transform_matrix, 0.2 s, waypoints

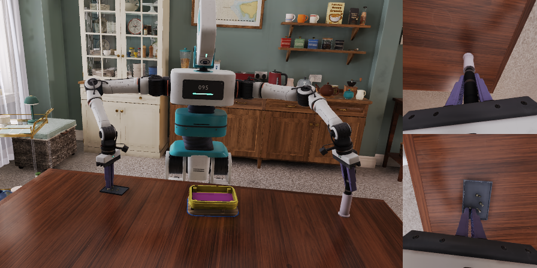R 310 -436 15, 0 0 -100, 94 -35 0, 7. L 513 628 138, -3 33 -94, -99 -11 0, 30. Base. Camera 1744 -77 718, -96 5 -29, 4 100 4
right matrix: 0.355 0.935 0.001 0.310 0.935 -0.355 -0.003 -0.436 -0.002 0.002 -1.000 0.015; gripper: 0.007
left matrix: 0.101 -0.994 -0.032 0.513 -0.937 -0.106 0.334 0.628 -0.336 -0.004 -0.942 0.138; gripper: 0.030
base: 0.000 0.000 0.000

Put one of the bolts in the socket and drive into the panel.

right matrix: 0.354 0.935 0.002 0.310 0.935 -0.354 -0.003 -0.436 -0.002 0.003 -1.000 0.014; gripper: 0.000
left matrix: 0.099 -0.994 -0.037 0.512 -0.936 -0.105 0.335 0.627 -0.337 0.001 -0.942 0.138; gripper: 0.000
